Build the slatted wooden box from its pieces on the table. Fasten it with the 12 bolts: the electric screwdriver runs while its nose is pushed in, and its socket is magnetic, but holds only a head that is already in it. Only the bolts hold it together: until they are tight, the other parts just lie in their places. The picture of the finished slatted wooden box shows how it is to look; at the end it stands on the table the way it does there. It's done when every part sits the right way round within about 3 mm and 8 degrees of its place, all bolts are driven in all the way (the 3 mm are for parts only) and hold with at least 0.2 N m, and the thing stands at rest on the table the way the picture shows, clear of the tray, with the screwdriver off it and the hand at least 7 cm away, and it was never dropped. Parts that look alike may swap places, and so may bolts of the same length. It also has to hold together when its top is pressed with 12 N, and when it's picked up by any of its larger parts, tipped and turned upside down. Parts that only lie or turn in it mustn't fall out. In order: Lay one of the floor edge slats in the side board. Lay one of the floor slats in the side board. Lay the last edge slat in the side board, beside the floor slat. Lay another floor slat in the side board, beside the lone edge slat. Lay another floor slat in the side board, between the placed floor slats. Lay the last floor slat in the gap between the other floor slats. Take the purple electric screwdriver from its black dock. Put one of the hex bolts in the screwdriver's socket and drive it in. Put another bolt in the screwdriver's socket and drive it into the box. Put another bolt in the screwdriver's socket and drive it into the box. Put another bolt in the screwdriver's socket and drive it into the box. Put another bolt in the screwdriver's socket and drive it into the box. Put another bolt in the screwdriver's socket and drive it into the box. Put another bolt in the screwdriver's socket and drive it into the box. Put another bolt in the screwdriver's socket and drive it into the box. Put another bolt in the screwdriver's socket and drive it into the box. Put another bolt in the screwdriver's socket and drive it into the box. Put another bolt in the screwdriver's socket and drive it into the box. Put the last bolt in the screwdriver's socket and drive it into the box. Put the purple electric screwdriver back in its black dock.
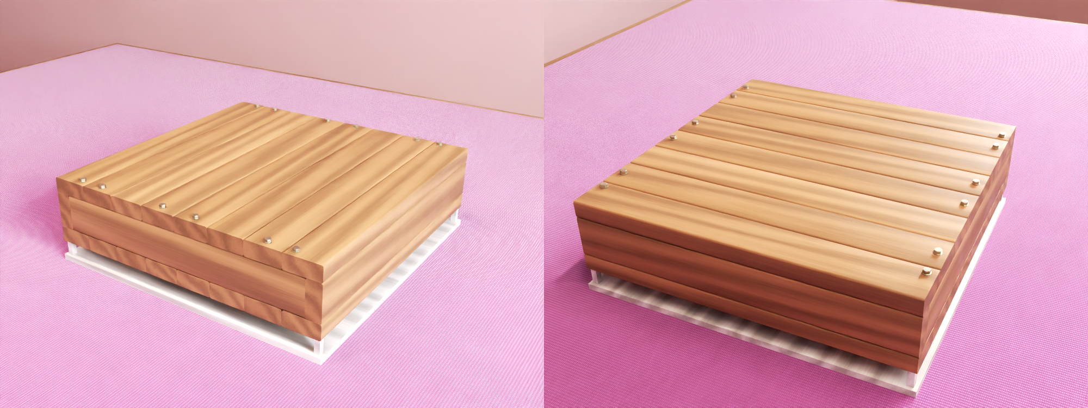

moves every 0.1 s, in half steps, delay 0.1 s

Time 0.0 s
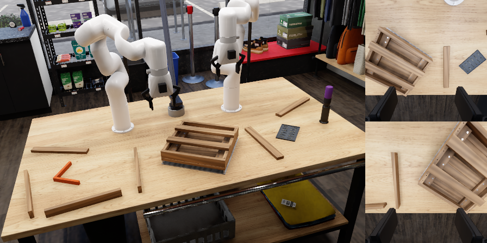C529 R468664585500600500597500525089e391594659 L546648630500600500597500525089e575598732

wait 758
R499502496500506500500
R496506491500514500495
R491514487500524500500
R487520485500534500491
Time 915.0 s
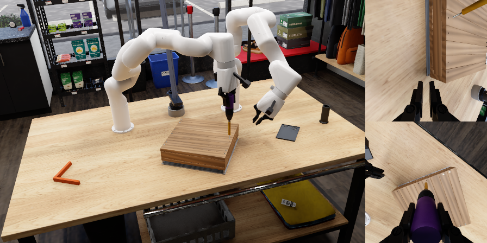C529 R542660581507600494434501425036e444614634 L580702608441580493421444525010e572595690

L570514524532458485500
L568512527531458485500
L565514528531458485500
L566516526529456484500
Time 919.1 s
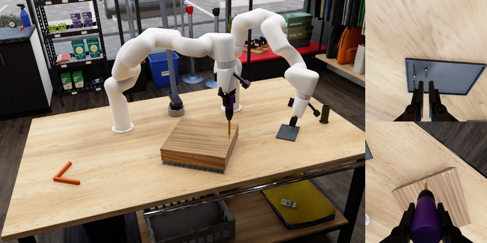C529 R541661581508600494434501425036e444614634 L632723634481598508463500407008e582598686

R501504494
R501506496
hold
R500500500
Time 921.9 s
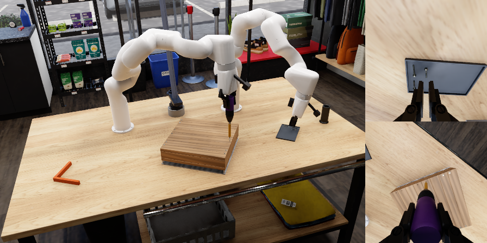C529 R542662580508600494434500425036e444614634 L632723634481598508463500407008e582598686

hold
hold
hold
hold
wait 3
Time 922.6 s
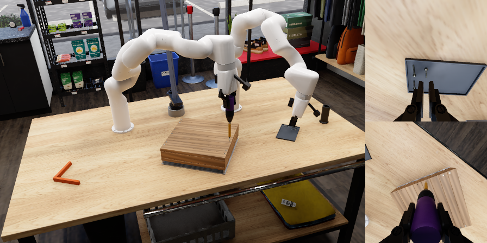C529 R542662580508600494434501425036e444614634 L632723634481598508463500407008e582598686

hold
hold
hold
hold
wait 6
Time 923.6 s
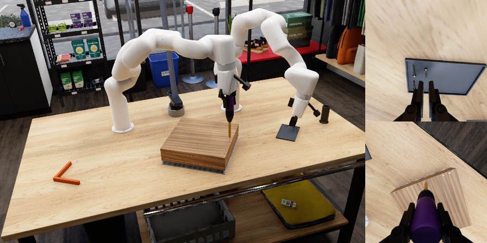C529 R542662580508600494434500425036e444614634 L632723634481598508463500407008e582598686

hold
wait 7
R500496498
hold
hold
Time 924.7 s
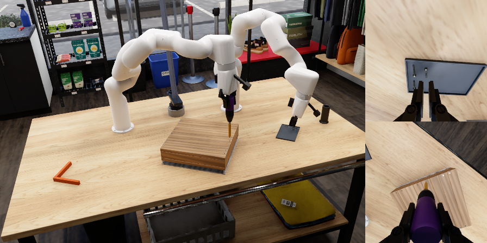C529 R542662580508600494434501425036e444614634 L632723634481598508463500407008e582598686

hold
hold
hold
hold
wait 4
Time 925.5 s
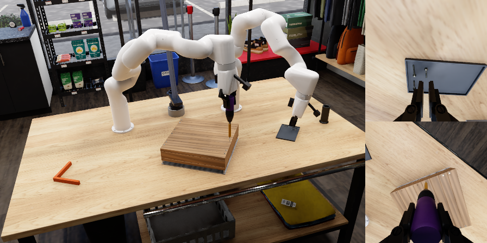C529 R542662580508600494434500425036e444614634 L632723634481598508463500407008e582598686

hold
hold
hold
hold
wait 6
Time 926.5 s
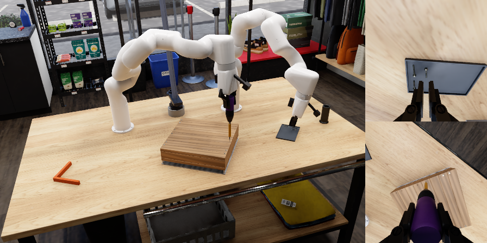C529 R542662580508600494434501425036e444614634 L632723634481598508463500407008e582598686

R500502500
R500506500
R500510500
R500510500
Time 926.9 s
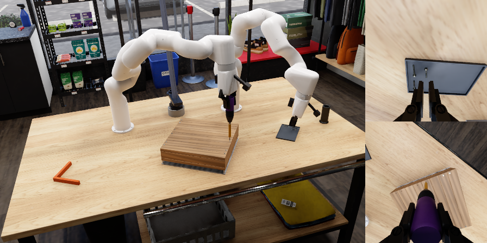C529 R542663580508600494434500425036e444614634 L632723634481598508463500407008e582598686

R500512500
R500512500
R500510500
R500510500
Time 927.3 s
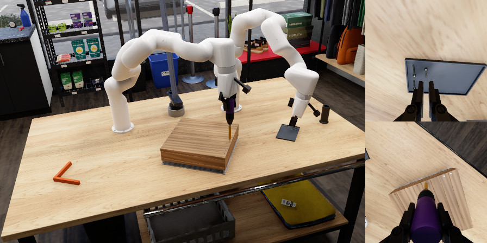C529 R542666580508600494434501425036e444614634 L632723634481598508463500407008e582598686

R500510500
R498510501
R498512501
R498514501
